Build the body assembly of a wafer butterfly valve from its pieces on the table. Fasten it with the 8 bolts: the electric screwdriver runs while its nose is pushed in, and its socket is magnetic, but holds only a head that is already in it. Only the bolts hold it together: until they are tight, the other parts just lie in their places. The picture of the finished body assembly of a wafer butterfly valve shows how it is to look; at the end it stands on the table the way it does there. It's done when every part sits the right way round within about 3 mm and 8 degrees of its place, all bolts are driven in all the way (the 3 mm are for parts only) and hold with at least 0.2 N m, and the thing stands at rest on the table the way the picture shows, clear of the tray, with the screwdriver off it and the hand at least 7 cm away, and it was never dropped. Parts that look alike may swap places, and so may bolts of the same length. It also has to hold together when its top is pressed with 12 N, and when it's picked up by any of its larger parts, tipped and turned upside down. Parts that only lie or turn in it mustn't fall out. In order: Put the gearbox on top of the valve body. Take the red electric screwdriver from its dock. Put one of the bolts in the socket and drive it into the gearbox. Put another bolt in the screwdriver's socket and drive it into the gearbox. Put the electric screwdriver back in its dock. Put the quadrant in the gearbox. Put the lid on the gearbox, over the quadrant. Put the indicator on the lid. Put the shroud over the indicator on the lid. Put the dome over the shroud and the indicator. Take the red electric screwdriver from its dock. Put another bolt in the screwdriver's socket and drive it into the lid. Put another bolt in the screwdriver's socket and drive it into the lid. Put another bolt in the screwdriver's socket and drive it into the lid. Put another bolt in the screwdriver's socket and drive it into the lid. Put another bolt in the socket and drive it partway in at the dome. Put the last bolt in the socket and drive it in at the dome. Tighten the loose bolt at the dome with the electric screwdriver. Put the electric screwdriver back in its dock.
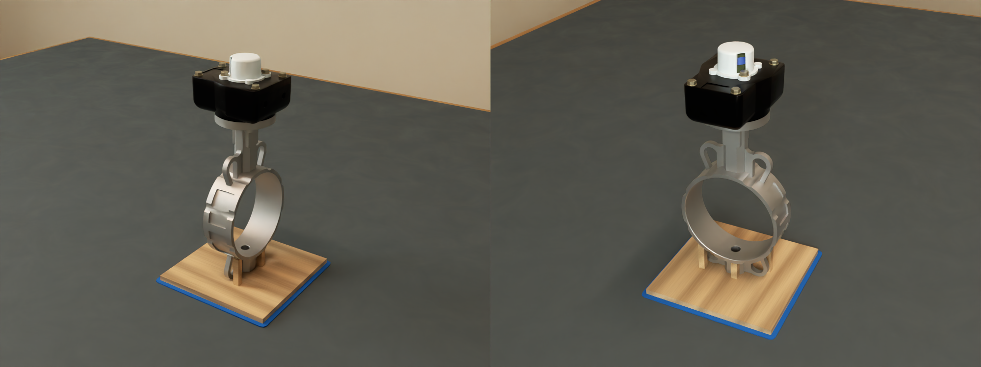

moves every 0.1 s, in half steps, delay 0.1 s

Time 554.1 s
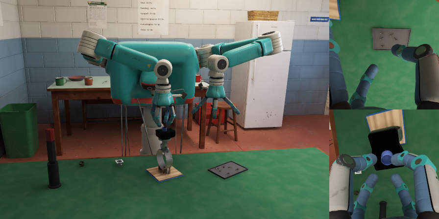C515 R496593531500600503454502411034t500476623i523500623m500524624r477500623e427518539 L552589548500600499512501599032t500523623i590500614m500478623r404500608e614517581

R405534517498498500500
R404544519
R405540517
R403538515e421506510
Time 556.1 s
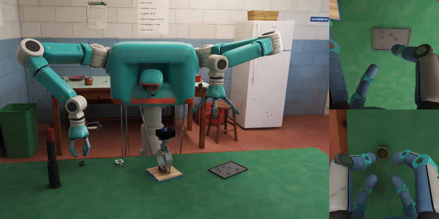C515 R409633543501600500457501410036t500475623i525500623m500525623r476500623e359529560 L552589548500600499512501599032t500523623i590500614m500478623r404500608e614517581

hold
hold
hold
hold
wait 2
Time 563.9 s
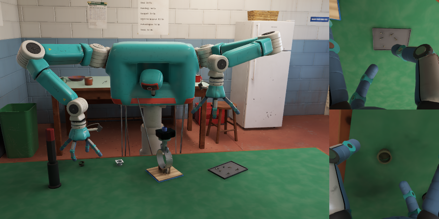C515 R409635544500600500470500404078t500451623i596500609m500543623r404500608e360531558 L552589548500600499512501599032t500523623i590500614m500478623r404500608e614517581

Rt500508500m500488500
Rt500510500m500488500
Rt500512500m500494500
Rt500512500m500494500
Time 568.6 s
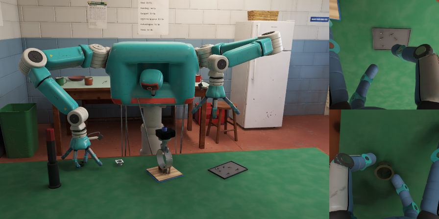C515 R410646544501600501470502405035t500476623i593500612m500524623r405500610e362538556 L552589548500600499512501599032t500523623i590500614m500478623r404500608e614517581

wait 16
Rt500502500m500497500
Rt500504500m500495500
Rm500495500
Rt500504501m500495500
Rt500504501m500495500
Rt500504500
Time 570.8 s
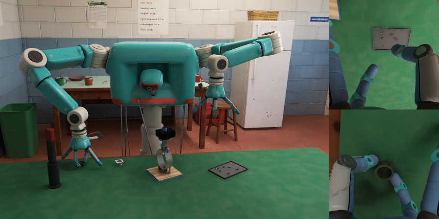C515 R410645544501600501470502405027t500480623i593500612m500520623r405500610e362538556 L552589548500600499512501599032t500523623i590500614m500478623r404500608e614517581

Rt500503498i503500497m500495498r499500499
Rt500503498i502500499m500495498r501500501
Ri501500499
Rr502500501
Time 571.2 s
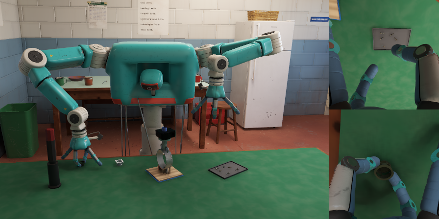C515 R410646544501600501470502405020t500483622i592500612m500516623r405500610e362538556 L552589548500600499512501599032t500523623i590500614m500478623r404500608e614517581

Ri499500500
Ri497500502r501500501
Ri496500503r503500502
hold
Rr502500502
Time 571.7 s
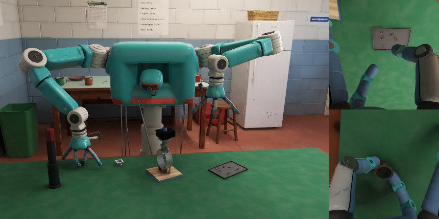C515 R410646544501600501470502405020t500483622i590500613m500516623r409500613e362538556 L552589548500600499512501599032t500523623i590500614m500478623r404500608e614517581

Rr501500501
hold
Rr501500500
hold
Rt500502500r501500500
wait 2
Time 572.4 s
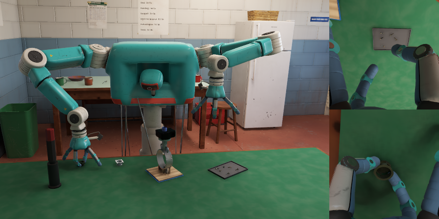C515 R410646544501600501470502405020t500483623i589500614m500516623r411500614e362538556 L552589548500600499512501599032t500523623i590500614m500478623r404500608e614517581

Rt500503499r499500500
Rr499500500
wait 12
Rm500497499
hold
hold
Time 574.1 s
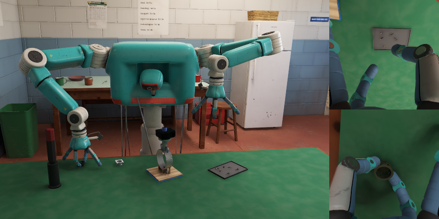C515 R410646544501600501470502405020t500483623i589500614m500516623r411500614e362538556 L552589548500600499512501599032t500523623i590500614m500478623r404500608e614517581

hold
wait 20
R500494500 Lt500501500m500498500
R500478500e500482500
R500456500
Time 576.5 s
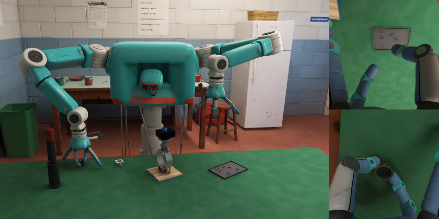C515 R410645544501600501469502405020t500483623i589500614m500516623r411500614e362538556 L552589548500600499512501599033t500523623i590500614m500477623r404500608e614517581

R502432500 Lt500501500
R506414501504500497500
R510402500507502495500
R514398502508502490500
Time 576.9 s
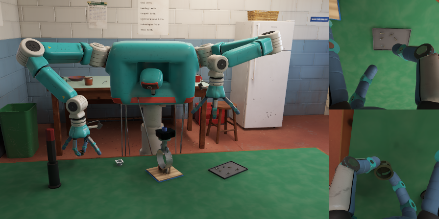C515 R411627544503600503469504405020t500483623i589500614m500516623r411500614e359525561 L552589548500600499512501599036t500525623i590500614m500476623r404500608e614516581

R514400502510504490500
R512402498510504490500e486448535
R512400498510504490500
R514394500510504488500
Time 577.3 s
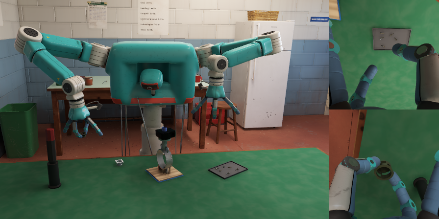C515 R413609544510599509467512406020t500483623i589500614m500516623r411500614e356517566 L552589548500600499512501599036t500525623i590500614m500476623r404500608e614517581

R516394499514504485500
R518402499517506483500
R528420497521508478500
R534440496522510476500
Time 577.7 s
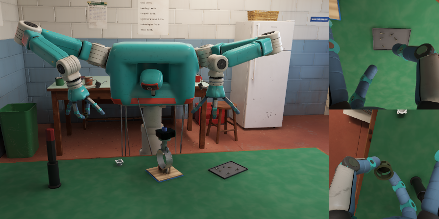C515 R418588543522596519466526410020t500483623i589500614m500516623r411500614e353510574 L552589548500600499512501599036t500525623i590500614m500476623r404500608e614517581

R536458496526510475500
R534468498526508473500e509502484
R535476500524508473500
R536482500524510473500
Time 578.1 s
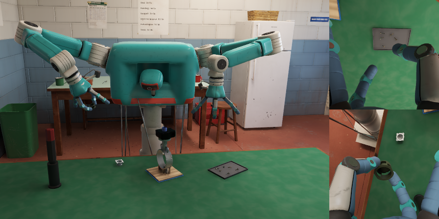C515 R426579543541585534467548419020t500483623i589500614m500516623r411500614e354510572 L552589548500600499512501599036t500525623i590500614m500476623r404500608e614517581

R536488500524510473500
R536490498524510473500 L498496500500500502500
R536494498524510473500 L478496504497496509500
R536498496524510473500 L456498506495492517500
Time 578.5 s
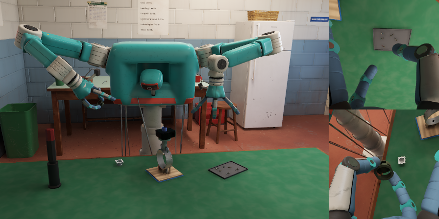C515 R434577543559568544473567431020t500483623i589500614m500516623r411500614e355514568 L551589548498600499512501599036t500525623i590500614m500476623r404500608e614517581

R534500498524510473500e502546479 L434500506492490526500
R535502500524510473500e499556484 L419500504491488530500
R535506502524510473500e500566486 L416496505491488532500
R537508504524508473500e498584490 L418498506492488534500
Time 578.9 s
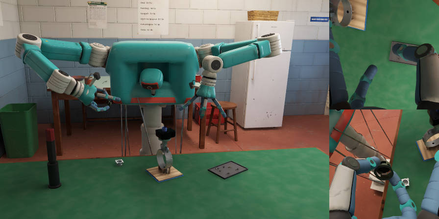C515 R442577542573547549483583447020t500483623i589500614m500516623r411500614e356523564 L536590549480598493503508600036t500525623i590500614m500476623r404500608e613519578

R539508501524510473500 L419496502490486534500
R539512501526510475500 L417498502490486534500
R536516500524510473500 L413492501490488534500e478528469
R535528500524510473500e516616511 L411496503489488532500
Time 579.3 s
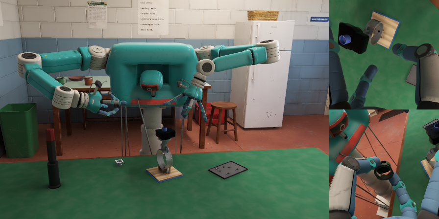C515 R451580542583522551497593464020t500483623i589500614m500516623r411500614e356542563 L518590549458589483490514599036t500525623i590500614m500476623r404500608e610525574

R534538498524510473500e523620516 L412498505489486532500
R534550498526510473500e530618519 L412504507492486534500
R535562500522508476500e541616525 L413510503490488534500
R533580504519508478500e553622535 L417524502490488534500
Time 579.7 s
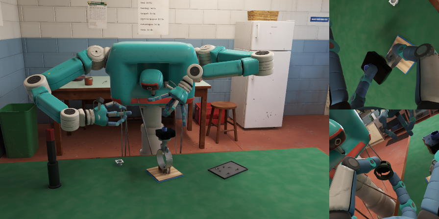C515 R458588541589496546514597480020t500483623i589500614m500516623r411500614e361567565 L498590549440575473477517596036t500525623i590500614m500476623r404500608e603537566

R527594505517508481500e563620544 L425546503491488530500
R519598505516506485500e571606546 L433562502492488526500
R515580505512504488500e565580537 L440562496493492519500
R513554504507504493500e551552525 L445548489494496511500
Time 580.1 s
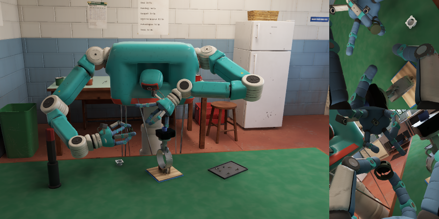C515 R463608541589479540526596492020t500483623i589500614m500516623r411500614e374592574 L482601549428559464466516593036t500525623i590500614m500476623r404500608e593563565

R506528501503502495500 L455536486497498505500
R502508502 L465526486
L480516491
hold
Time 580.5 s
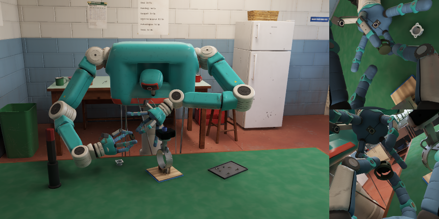C515 R465614542589475539530595494020t500483623i589500614m500516623r411500614e381599577 L473608546427556462464516592036t500525623i590500614m500476623r404500608e585575566

hold
hold
hold
hold
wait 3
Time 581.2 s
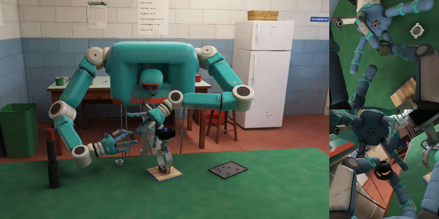C515 R465614542589475539529595494020t500483623i589500614m500516623r411500614e381599577 L473609546427556462464516592036t500525623i590500614m500476623r404500608e584576566

hold
hold
hold
hold
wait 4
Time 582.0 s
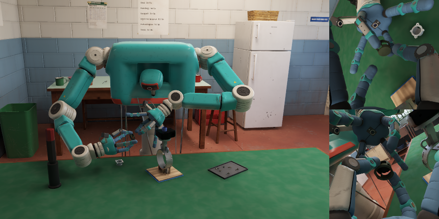C515 R465614542589475539529595494020t500483623i589500614m500516623r411500614e381599577 L473609546427556462464516592036t500525623i590500614m500476623r404500608e584575566

hold
hold
hold
hold
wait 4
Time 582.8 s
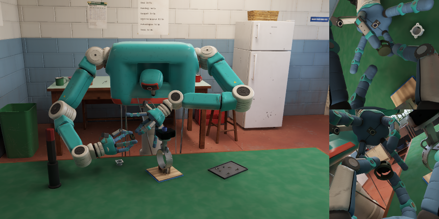C515 R465614542589475539529595494020t500483623i589500614m500516623r411500614e381599577 L473609546427556462464516592036t500525623i590500614m500476623r404500608e584575566

hold
hold
hold
hold
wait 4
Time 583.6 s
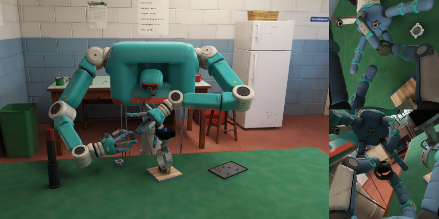C515 R465614542589475539529595494020t500483623i589500614m500516623r411500614e381599577 L473609546427556462464516592036t500525623i590500614m500476623r404500608e584575566

hold
hold
hold
hold
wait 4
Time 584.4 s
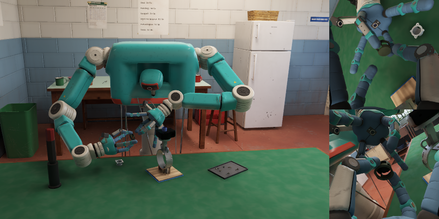C515 R465614542589475539529595494020t500483623i589500614m500516623r411500614e381599577 L473609546427556462464516592036t500525623i590500614m500476623r404500608e584575566

hold
hold
hold
hold
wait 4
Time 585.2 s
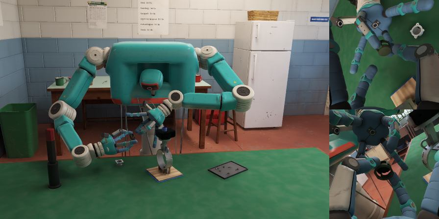C515 R465614542589475539529595494020t500483623i589500614m500516623r411500614e381599577 L473609546427556462464516592036t500525623i590500614m500476623r404500608e584575566

hold
hold
hold
hold
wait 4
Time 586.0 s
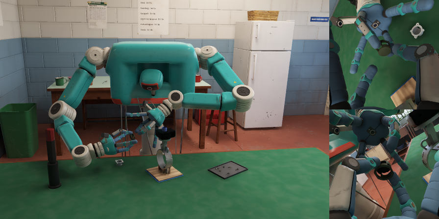C515 R465614542589475539529595494020t500483623i589500614m500516623r411500614e381599577 L473609546427556462464516592036t500525623i590500614m500476623r404500608e584575566

hold
L498498500
L491502497
L487508494
L483510493500498498500
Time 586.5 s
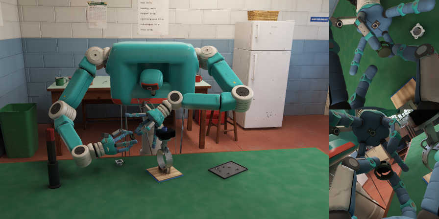C515 R465614542589475539529595494020t500483623i589500614m500516623r411500614e381599577 L472610545427556462464516592036t500525623i590500614m500476623r404500608e583576566

L483510493
L484508493498500498500
L487508494
hold
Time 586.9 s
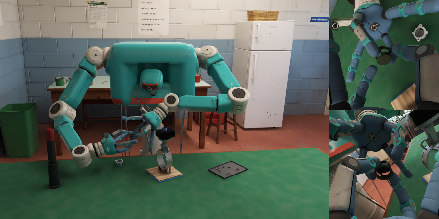C515 R465614542589475539529595494020t500483623i589500614m500516623r411500614e381599577 L468612543428557461464518592036t500525623i590500614m500476623r404500608e579578565

hold
hold
hold
hold
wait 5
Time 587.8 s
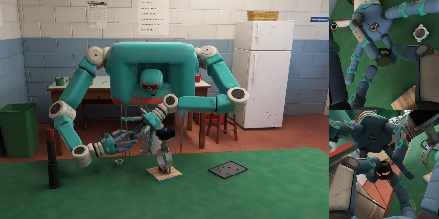C515 R465614542589475539529595494020t500483623i589500614m500516623r411500614e381599577 L468613543428557461464518592036t500525623i590500614m500476623r404500608e578578565

hold
hold
hold
hold
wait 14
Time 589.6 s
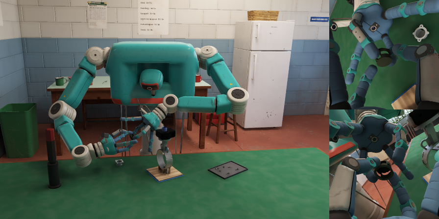C515 R465614542589475539529595494020t500483623i589500614m500516623r411500614e381599577 L468613543428557461464518592036t500525623i590500614m500476623r404500608e578578565

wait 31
L498496502i506500495
Lt500496500m500504500
Li506500495
Lt500496500m500504500
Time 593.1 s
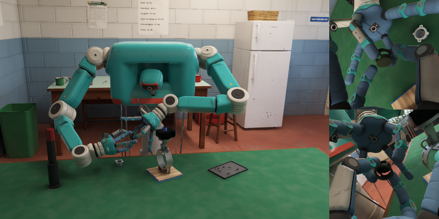C515 R465614542589475539529595494020t500483623i589500614m500516623r411500614e381599577 L467613543428557461464518592035t500524623i593500612m500476623r404500608e578578565

Lt500496500m500505500
Lt500496500m500505500
Lt500496500
Lt500498499i499500501m500504498r502500502
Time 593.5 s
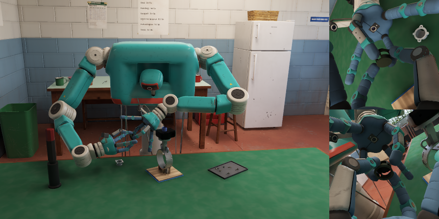C515 R465614542589475539529595494020t500483623i589500614m500516623r411500614e381599577 L467613543428557461464518592024t500519623i596500609m500481623r404500608e578578565

Lt500498499i498500502m500504498r503500503
Lt500498499i497500502r504500504
Li497500502m500503499r504500504
Lr502500501
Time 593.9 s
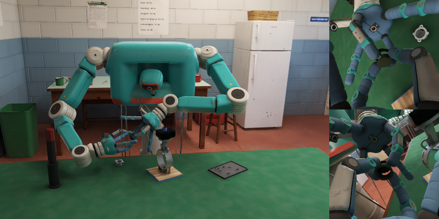C515 R465614542589475539529595494020t500483623i589500614m500516623r411500614e381599577 L467613543428557461464518592020t500517622i594500611m500484622r406500611e578578565

Li497500503
Lr501500500
Lr502500502
Li499500500
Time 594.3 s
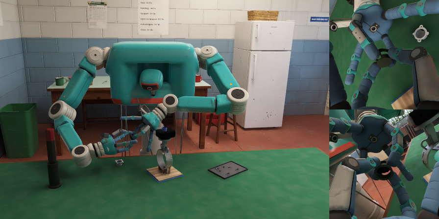C515 R465614542589475539529595494020t500483623i589500614m500516623r411500614e381599577 L467613543428557461464518592020t500517623i591500613m500484622r409500612e578578565

Li501500499
Lr501500500
Lr498500498
Lr498500498
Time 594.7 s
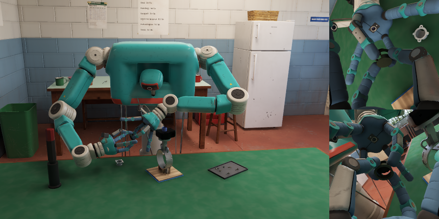C515 R465614542589475539529595494020t500483623i589500614m500516623r411500614e381599577 L467613543428557461464518592020t500517623i589500615m500484622r410500614e578578565

Lr501500500
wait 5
Lr499500500
hold
hold
hold
hold
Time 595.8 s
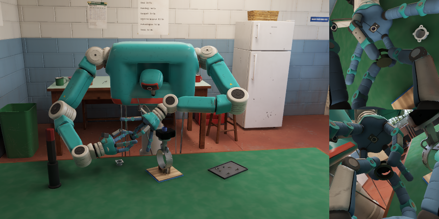C515 R465614542589475539529595494020t500483623i589500614m500516623r411500614e381599577 L467613543428557461464518592020t500517623i589500614m500484622r410500614e578578565

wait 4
Lt500498499
hold
hold
Lm500502500
hold
hold
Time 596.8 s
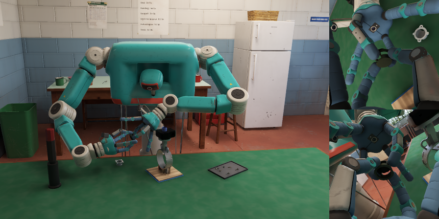C515 R465614542589475539529595494020t500483623i589500614m500516623r411500614e381599577 L467613543428557461464518592020t500517622i589500614m500484623r410500614e578578565

Lm500503499
hold
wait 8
Lt500499500
hold
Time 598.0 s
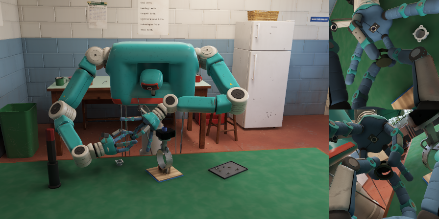C515 R465614542589475539529595494020t500483623i589500614m500516623r411500614e381599577 L467613543428557461464518592020t500516622i590500614m500483623r410500614e578578565

hold
Lt500498499m500503498
hold
hold
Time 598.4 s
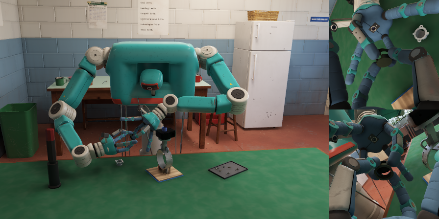C515 R465614542589475539529595494020t500483623i589500614m500516623r411500614e381599577 L467613543428557461464518592020t500517623i590500614m500484623r410500614e578578565

Lm500503499
hold
hold
Lt500498500
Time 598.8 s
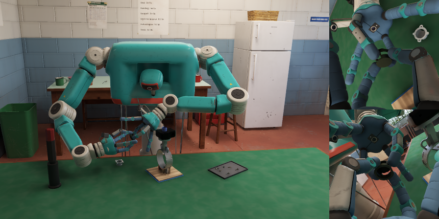C515 R465614542589475539529595494020t500483623i589500614m500516623r411500614e381599577 L467613543428557461464518592020t500516622i590500614m500484623r410500614e578578565

hold
hold
hold
hold
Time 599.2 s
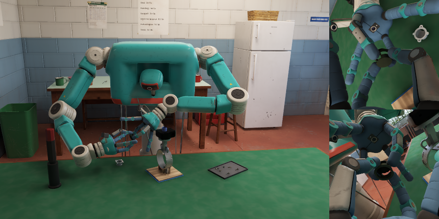C515 R465614542589475539529595494020t500483623i589500614m500516623r411500614e381599577 L467613543428557461464518592020t500516623i590500614m500484623r410500614e578578565

Lt500498499
hold
Rm500497499
Rt500501500m500499500
Rt500499500m500501500
Rt500498500m500502500
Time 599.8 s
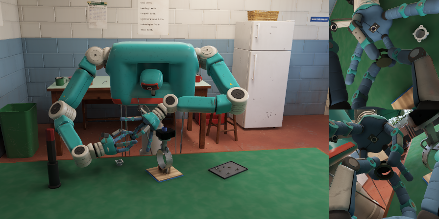C515 R465614542589475539529595494020t500483623i589500614m500516623r411500614e381599577 L467613543428557461464518592020t500516623i590500614m500484623r410500614e578578565

Rt500497500m500503500
Rt500496500m500504500
Rt500494500i503500498m500506500r498500498
Ri505500496r495500496
